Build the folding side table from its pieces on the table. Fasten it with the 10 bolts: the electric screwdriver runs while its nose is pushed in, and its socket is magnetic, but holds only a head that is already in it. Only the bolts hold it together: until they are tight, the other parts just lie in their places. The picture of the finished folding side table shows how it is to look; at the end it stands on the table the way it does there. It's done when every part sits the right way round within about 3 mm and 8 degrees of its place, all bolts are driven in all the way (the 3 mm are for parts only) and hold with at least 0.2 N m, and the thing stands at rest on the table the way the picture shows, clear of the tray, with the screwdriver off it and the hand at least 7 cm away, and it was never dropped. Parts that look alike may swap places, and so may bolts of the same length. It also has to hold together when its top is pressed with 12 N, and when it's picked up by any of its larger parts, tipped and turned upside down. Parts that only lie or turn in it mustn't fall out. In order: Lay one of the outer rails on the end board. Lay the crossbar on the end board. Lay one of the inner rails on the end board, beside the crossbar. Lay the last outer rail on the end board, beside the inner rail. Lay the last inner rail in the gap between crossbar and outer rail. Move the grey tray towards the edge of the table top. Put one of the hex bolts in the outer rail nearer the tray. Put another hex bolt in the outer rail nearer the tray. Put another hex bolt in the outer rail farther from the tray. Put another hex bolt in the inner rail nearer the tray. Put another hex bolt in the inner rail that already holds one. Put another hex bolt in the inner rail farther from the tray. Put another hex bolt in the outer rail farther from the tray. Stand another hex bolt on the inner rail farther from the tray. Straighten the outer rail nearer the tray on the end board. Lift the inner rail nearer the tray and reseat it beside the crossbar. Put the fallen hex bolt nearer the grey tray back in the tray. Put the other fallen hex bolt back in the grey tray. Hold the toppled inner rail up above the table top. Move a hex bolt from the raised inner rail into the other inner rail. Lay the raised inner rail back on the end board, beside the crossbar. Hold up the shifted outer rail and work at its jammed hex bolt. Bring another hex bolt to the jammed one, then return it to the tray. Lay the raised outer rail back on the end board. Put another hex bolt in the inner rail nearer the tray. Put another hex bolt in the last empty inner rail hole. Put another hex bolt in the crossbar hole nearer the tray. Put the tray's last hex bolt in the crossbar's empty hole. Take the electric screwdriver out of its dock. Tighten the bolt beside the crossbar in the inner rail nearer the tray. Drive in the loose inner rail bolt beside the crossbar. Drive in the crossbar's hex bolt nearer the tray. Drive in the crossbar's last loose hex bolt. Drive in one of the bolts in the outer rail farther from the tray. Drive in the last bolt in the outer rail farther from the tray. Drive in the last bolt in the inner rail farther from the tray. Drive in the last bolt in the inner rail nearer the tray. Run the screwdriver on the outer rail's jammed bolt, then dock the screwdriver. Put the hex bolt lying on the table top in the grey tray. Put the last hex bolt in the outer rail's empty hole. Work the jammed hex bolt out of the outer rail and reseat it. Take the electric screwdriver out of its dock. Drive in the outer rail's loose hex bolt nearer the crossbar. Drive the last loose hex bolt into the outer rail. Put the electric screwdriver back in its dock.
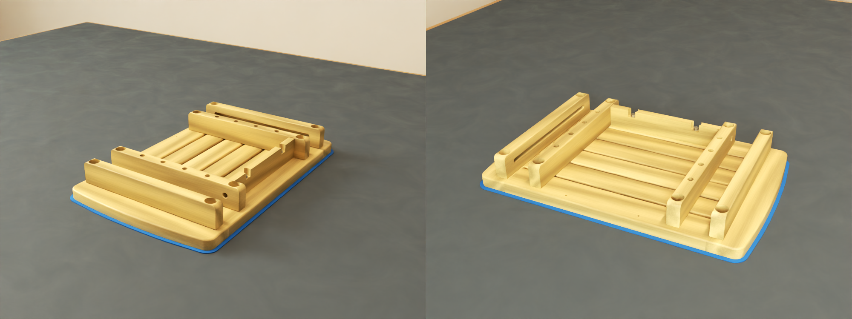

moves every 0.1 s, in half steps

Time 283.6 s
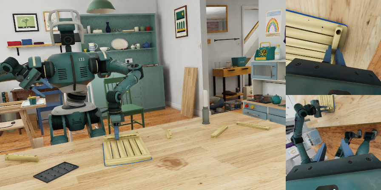C509 R376538575565571527434571475048e274518591 L459604566498600500482499598013e489526632

L501504498
L502500501
L500498503500498500500
hold
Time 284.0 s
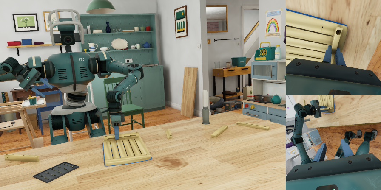C509 R376538575565571527434571475048e274518591 L459604567498600500481499598013e489526632

L500502503
L500506503
L500508503
L499510504
L501510506
L501510508
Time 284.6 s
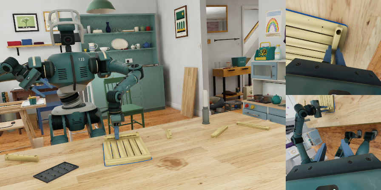C509 R376538575565571527434571475048e274518591 L459604567499600500481500598013e489526632

L502510511e291840570
L503510512
L521510521
L578520546512462504500
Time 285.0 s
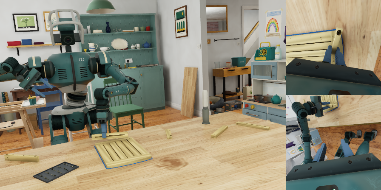C509 R375538575565571527434571475048e274518591 L445597558499599490500510599013e479546631

L621552579525448504500
hold
L574554571523466503500
hold
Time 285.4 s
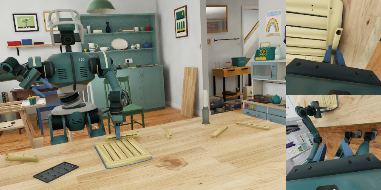C509 R376538575565571527434571475048e274518591 L460604568497600500477499597013e463569641

hold
Le488504499
hold
hold
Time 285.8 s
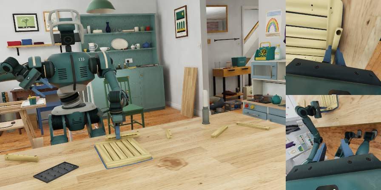C509 R376538575565571527434571475048e274518591 L460604568497600500476499597013e462569641

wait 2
L499506502501500498514
L499506502501500498511
hold
L501498498
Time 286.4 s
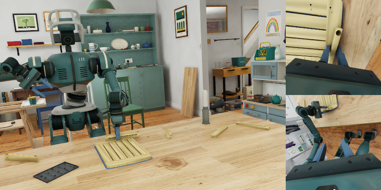C509 R376538575565571527434571475048e274518591 L460605568498600501476499597024e462569641

hold
hold
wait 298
L500496500500500497500
L500494500499502494476
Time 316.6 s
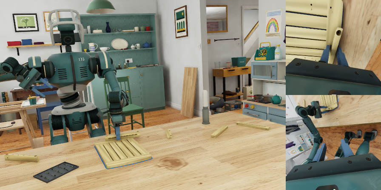C509 R376538575565571527434571475048e274518591 L460604568499600501477499597024e462569641

hold
hold
hold
hold
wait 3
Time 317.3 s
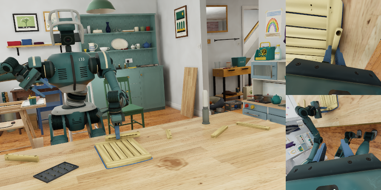C509 R376538575565571527434571475048e274518591 L460604568501600501477499597013e462569641

L500498500
hold
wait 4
L500492500
L501480498
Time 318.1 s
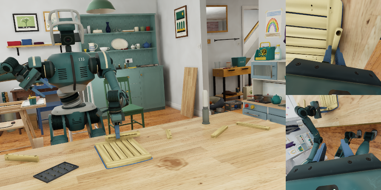C509 R376538575565571527434571475048e274518591 L460603568501600501477499597013e462569640

L492470491500496500500
L476466479500494500500
L462468471500490500500
L457476467500484500500
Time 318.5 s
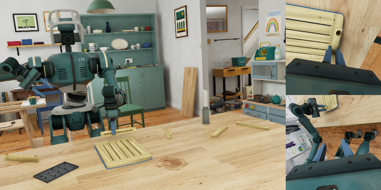C509 R376538575565571527434571475048e274518591 L456596564500600501473499596013e459566635

L463490472498486499500
L475502481498490499500
L487504490
L497502498500498500500
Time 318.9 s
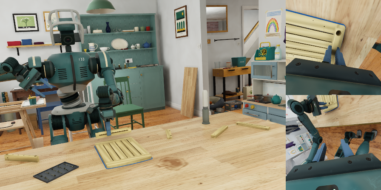C509 R376538575565571527434571475048e274518591 L450596560501600500465500594013e454563632

hold
L500500500
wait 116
L497504500
L497508500
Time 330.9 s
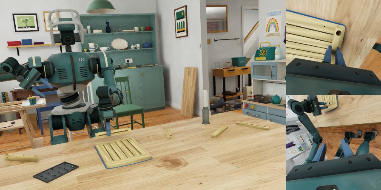C509 R376538575565571527434571475048e274518591 L450596560501600500465500594013e454564632

L499512502
L500512500
L501512498
L500510500
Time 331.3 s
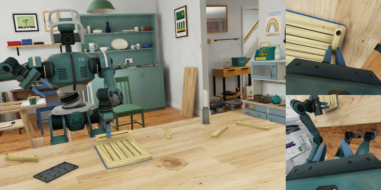C509 R376538575565571527434571475048e274518591 L450599560501600500465500594013e454564632

L500512500
L500512500
L502512501
L502510501
